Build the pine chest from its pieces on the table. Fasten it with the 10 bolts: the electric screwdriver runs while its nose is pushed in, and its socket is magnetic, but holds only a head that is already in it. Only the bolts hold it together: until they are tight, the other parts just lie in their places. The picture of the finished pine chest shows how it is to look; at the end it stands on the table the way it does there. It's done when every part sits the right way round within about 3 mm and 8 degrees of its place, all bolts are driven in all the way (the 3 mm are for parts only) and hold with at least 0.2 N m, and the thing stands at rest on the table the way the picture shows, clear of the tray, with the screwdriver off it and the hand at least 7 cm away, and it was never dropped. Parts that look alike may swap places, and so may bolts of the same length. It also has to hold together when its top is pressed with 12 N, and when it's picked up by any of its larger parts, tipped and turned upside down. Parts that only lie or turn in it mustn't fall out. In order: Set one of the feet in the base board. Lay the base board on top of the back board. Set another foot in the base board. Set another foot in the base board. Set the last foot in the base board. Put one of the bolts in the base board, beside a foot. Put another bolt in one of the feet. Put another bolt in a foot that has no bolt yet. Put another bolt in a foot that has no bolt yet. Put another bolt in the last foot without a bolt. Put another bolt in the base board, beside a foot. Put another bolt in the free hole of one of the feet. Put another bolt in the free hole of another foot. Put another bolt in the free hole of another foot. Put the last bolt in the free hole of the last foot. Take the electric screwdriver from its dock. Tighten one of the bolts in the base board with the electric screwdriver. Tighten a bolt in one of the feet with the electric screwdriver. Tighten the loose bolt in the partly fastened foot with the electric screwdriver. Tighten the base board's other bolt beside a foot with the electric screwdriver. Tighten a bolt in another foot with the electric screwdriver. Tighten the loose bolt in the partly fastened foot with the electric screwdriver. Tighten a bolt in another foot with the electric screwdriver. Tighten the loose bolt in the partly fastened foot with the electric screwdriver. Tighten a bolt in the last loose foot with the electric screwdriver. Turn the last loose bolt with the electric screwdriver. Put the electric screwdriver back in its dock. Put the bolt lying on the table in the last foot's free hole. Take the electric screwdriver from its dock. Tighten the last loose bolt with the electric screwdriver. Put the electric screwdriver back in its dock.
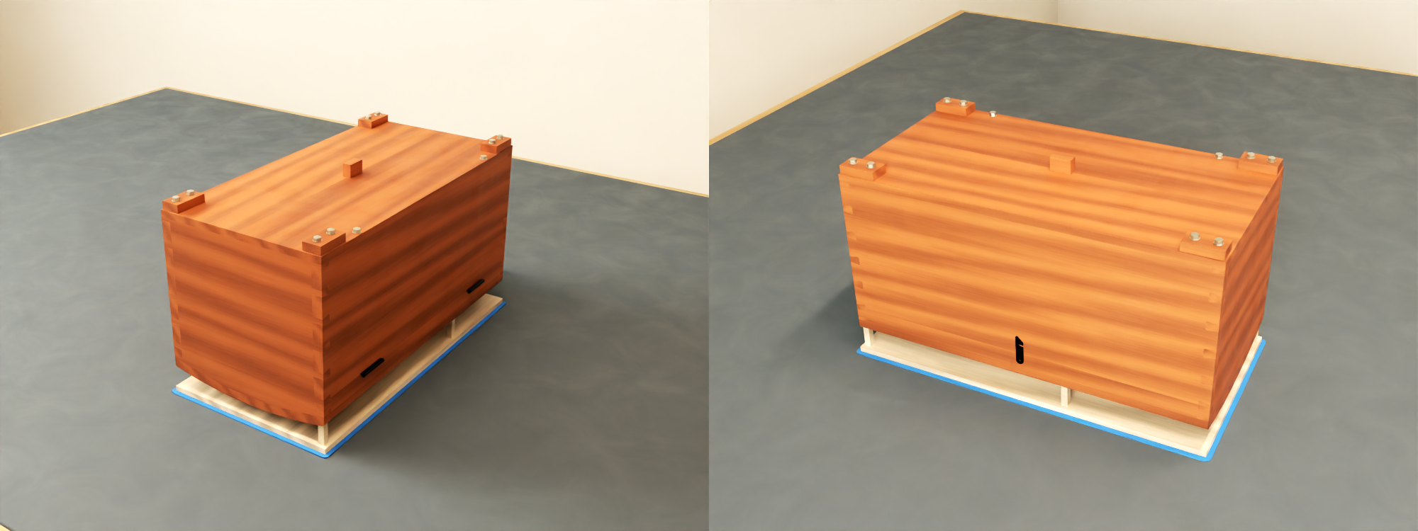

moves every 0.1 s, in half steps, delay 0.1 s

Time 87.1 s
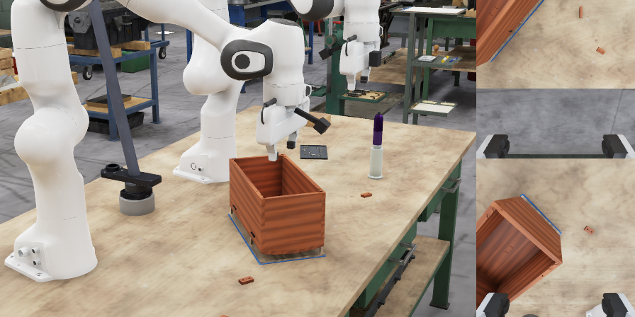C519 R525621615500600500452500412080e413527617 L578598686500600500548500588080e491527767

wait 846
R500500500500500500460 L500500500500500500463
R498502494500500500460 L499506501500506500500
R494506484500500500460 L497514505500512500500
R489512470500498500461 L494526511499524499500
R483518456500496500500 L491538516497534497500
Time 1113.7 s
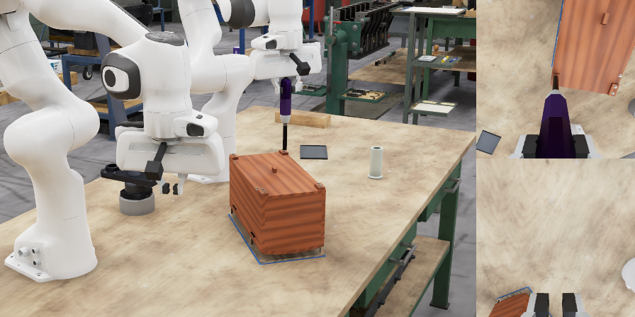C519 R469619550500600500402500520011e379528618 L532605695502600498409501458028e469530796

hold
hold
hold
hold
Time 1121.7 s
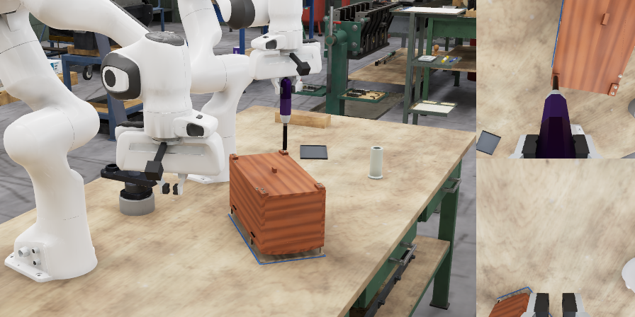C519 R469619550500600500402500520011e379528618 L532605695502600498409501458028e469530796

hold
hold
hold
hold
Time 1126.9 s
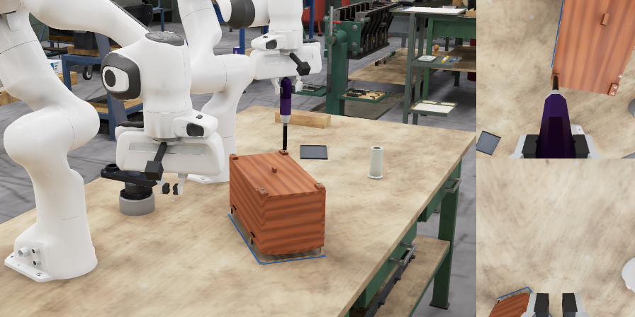C519 R469619550500600500402500520011e379528618 L532605695502600497409501458028e469530796

hold
hold
hold
hold
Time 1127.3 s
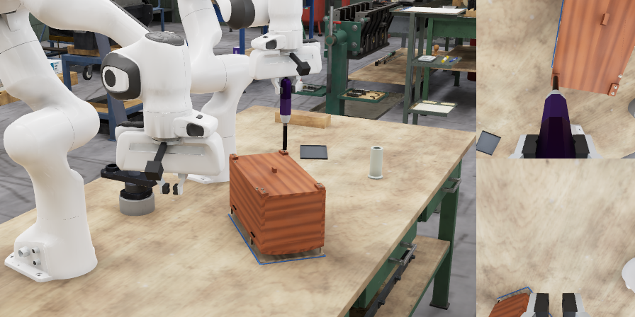C519 R469619550500600500402500520011e379528618 L532605695502600497409501458028e469530796

hold
hold
hold
hold
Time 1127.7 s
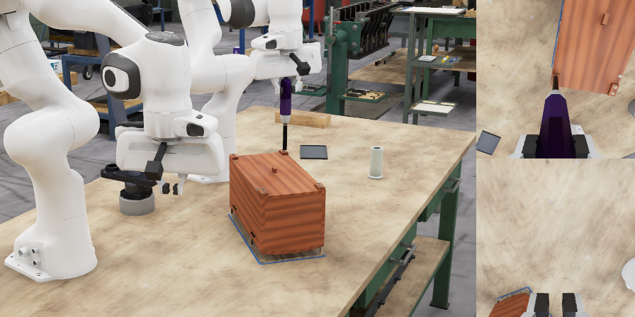C519 R469619550500600500402500520011e379528618 L532605695502600497409501458028e469530796

hold
hold
hold
hold
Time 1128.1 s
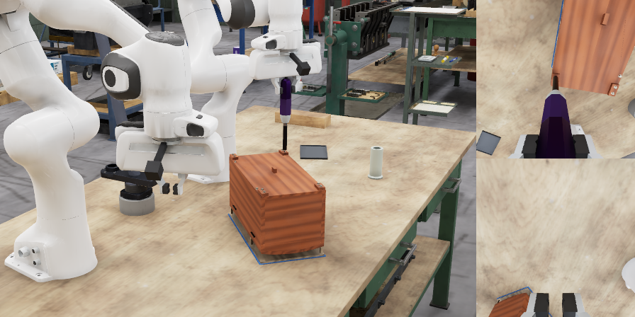C519 R469619550500600500402500520011e379528618 L532605695502600497409501458028e469530797

hold
hold
hold
hold
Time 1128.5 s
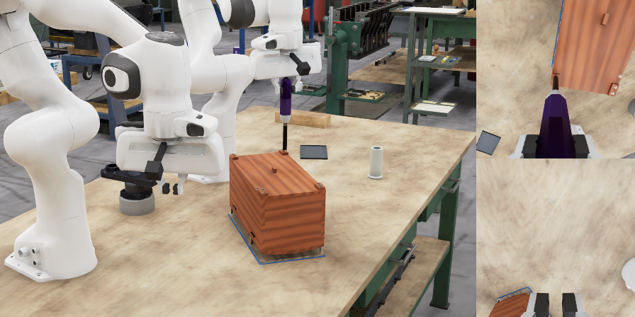C519 R469619550500600500402500520011e379528618 L532605695502600497409501458028e469530796

hold
hold
hold
hold
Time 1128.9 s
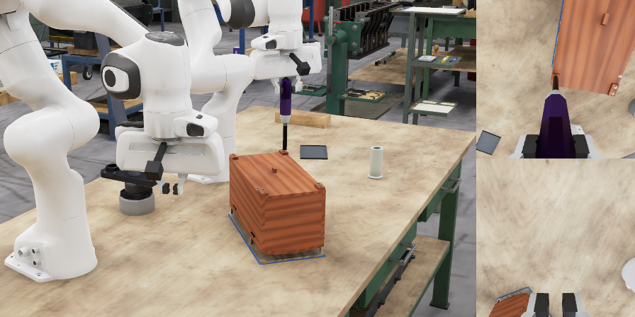C519 R469619550500600500402500520011e379528618 L532605695502600498409501458028e469530796

hold
hold
hold
hold
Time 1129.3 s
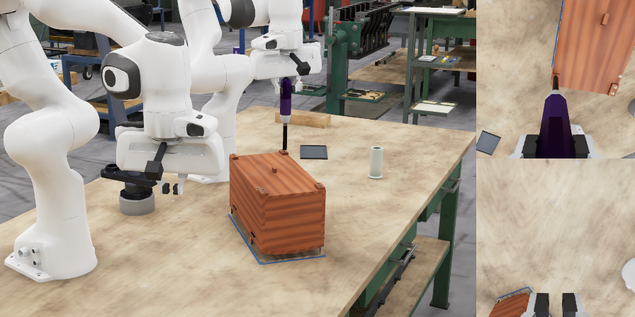C519 R469619550500600500402500520011e379528618 L532605695502600497409501458028e469530797

hold
L498516504
L498512504
L500506503
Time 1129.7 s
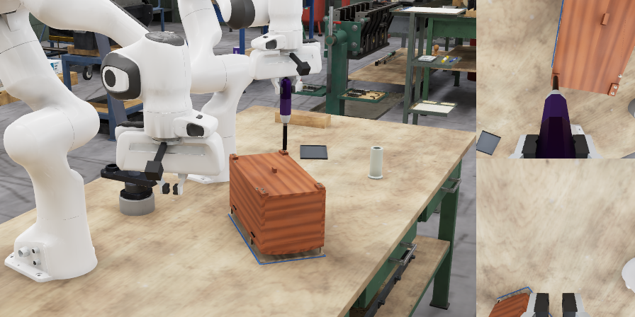C519 R469619550500600500402500520011e379528618 L532605695502600497409501458028e469530797

L499502501
L499498501501494501500
L499498501501486501500
L499498501501472501500
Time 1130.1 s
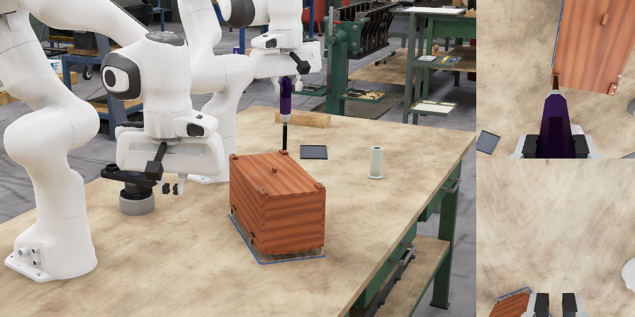C519 R469619550500600500402500520011e379528618 L532604695502600497411501455028e468530797

L499500501501458501500
L499500501501450501500
L499500501500448503500
L499500501500448503500e483500483
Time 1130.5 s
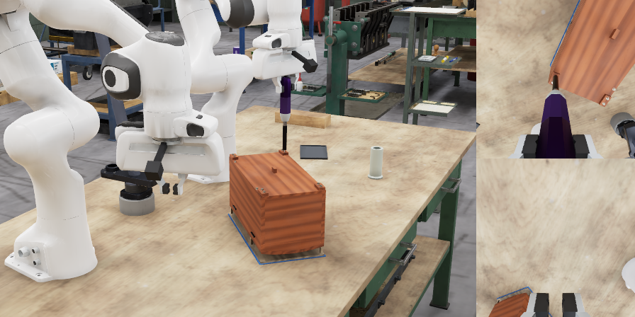C519 R469619550500600500402500520011e379528618 L532604695503600498429501430028e465531795

L500500500500448503500
L500500500500448503500
L499498501500452503500
L497496500500466503500
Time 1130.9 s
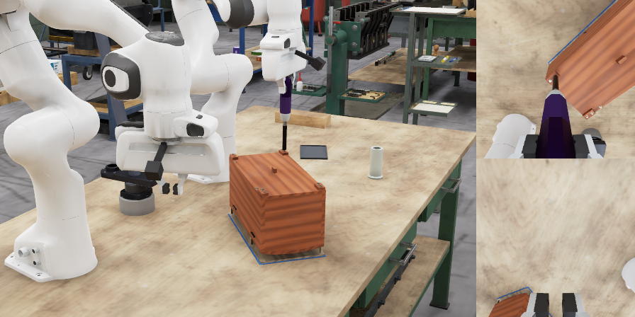C519 R469619550500600500402500520011e379528618 L532604695504600499461501408028e462531792

L497494500500480503500
L499494499
L499494499
L499492499
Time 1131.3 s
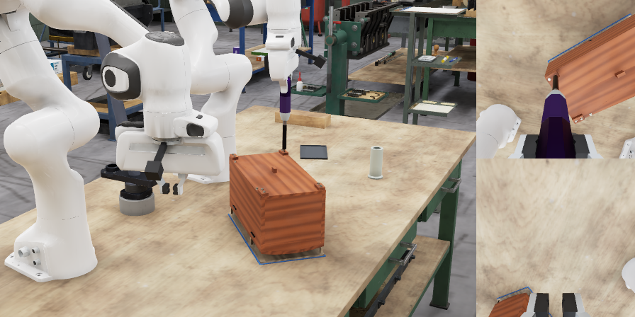C519 R469619550500600500402500520011e379528618 L532603695504600500474501403028e461531792

L497492500500500503500
L500492500
L500492500
L500492500
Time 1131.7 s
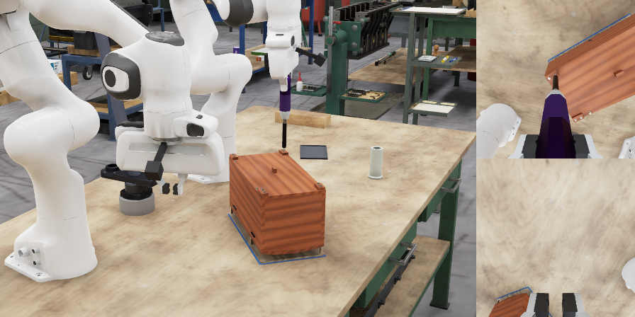C519 R469619550500600500402500520011e379528618 L532602695504600500474501403028e461531792

L499492499
hold
L500496500
hold
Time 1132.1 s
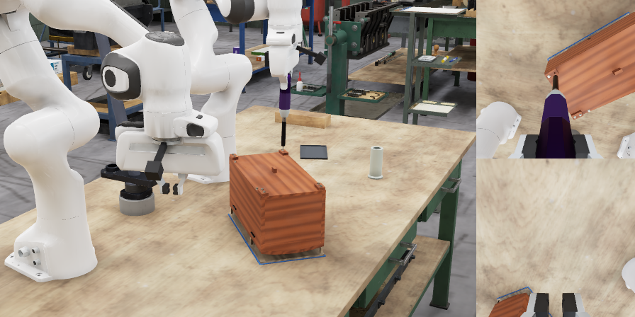C519 R469619550500600500402500520011e379528618 L532601695503600500474501403028e461531792

hold
hold
hold
hold
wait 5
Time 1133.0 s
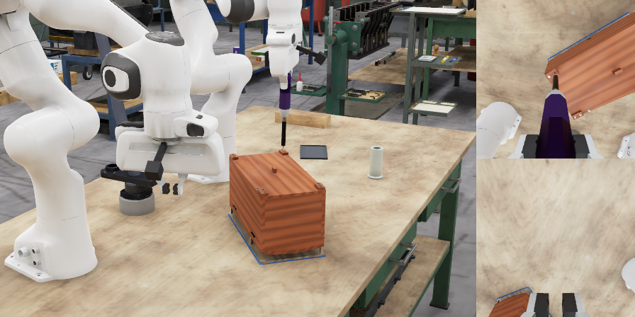C519 R469619550500600500402500520011e379528618 L532601695503600500474501403028e461531792

hold
hold
hold
hold
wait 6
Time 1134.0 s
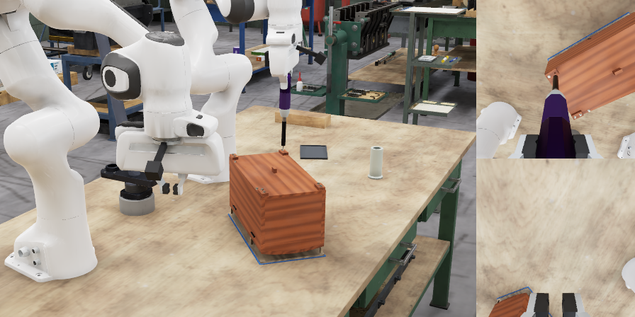C519 R469619550500600500402500520011e379528618 L532601695503600500474501403028e461531792

hold
hold
hold
hold
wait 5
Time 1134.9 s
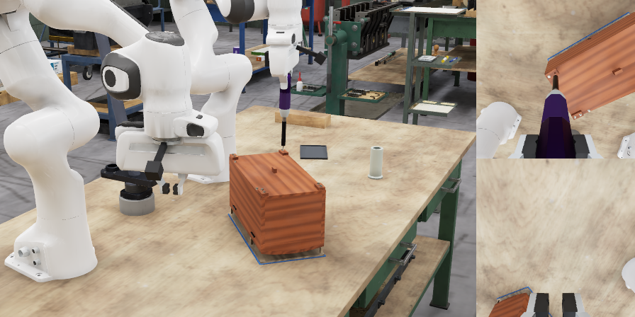C519 R469619550500600500402500520011e379528618 L532601695503600500474501403028e461531792

hold
hold
hold
hold
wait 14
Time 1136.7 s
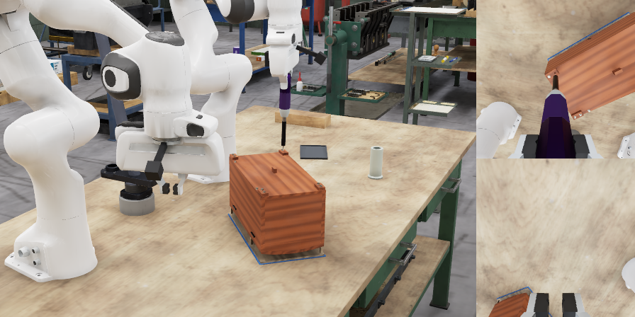C519 R469619550500600500402500520011e379528618 L532601695503600500474501403028e461531792

hold
hold
hold
hold
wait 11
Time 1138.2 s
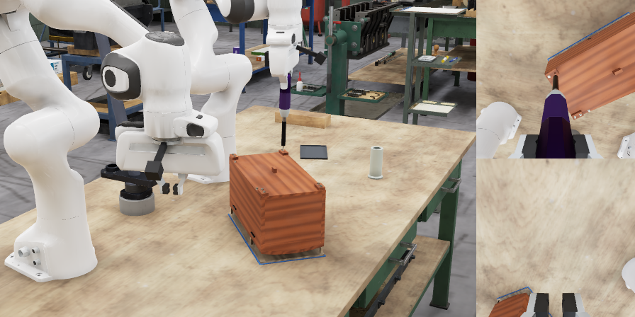C519 R469619550500600500402500520011e379528618 L532601695503600500474501403028e461531792

hold
hold
hold
hold
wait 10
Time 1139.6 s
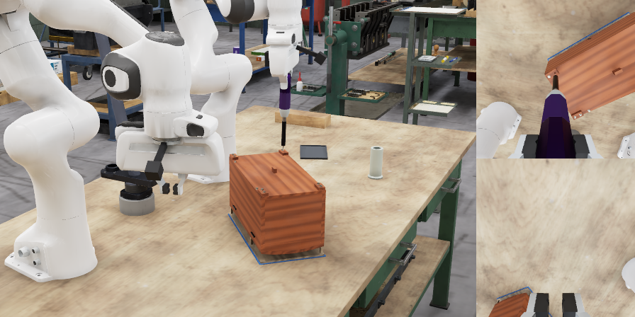C519 R469619550500600500402500520011e379528618 L532601695503600500474501403028e461531792

hold
hold
hold
hold
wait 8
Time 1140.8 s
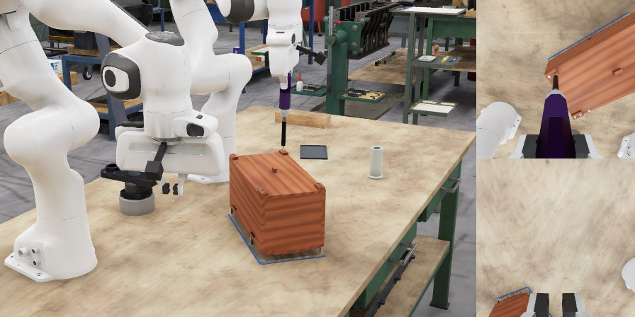C519 R469619550500600500402500520011e379528618 L532601695503600500474501403028e461531792

hold
hold
hold
hold
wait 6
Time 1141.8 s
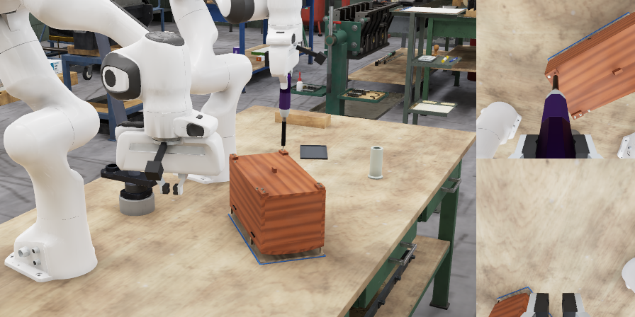C519 R469619550500600500402500520011e379528618 L532601695503600500474501403028e461531792

hold
hold
hold
hold
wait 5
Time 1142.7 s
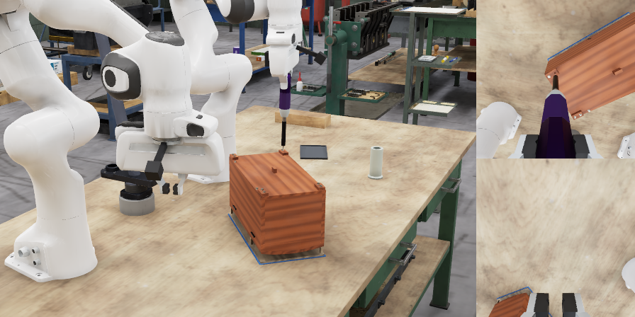C519 R469619550500600500402500520011e379528618 L532601695503600500474501403028e461531792

hold
hold
hold
hold
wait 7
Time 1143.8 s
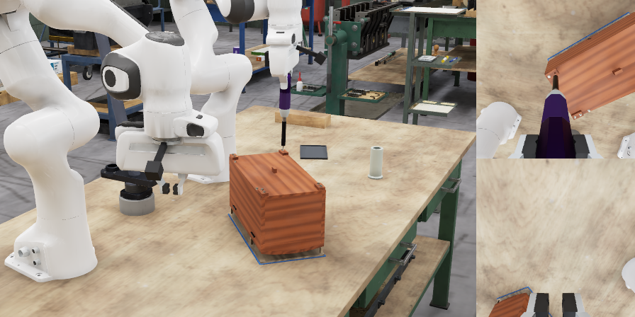C519 R469619550500600500402500520011e379528618 L532601695503600500474501403028e461531792

hold
hold
hold
hold
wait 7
